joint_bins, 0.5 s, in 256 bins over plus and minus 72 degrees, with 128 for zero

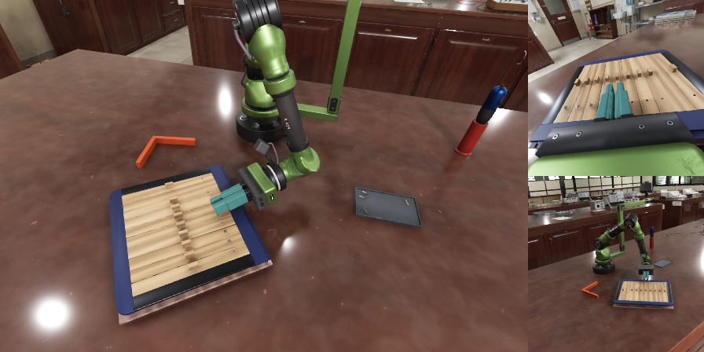R joints -11 51 25 124 -144 115 -51, 410 27 56, 67 -71 -22, -73 -69 1, 6. Camera 785 231 508, -72 -20 -66, -29 96 2

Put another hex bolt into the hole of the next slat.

127 130 127 127 127 128 129 1
